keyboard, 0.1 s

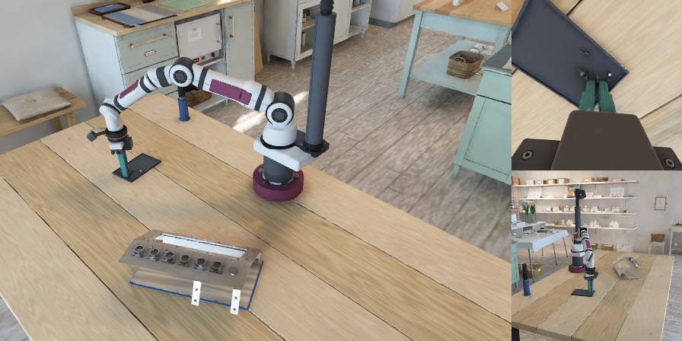R -456 835 1137, 0 100 -1, 4 -1 -100, 5. Camera 850, 0 59 81, 100 0 0

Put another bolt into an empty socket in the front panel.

> d1 r10 s3
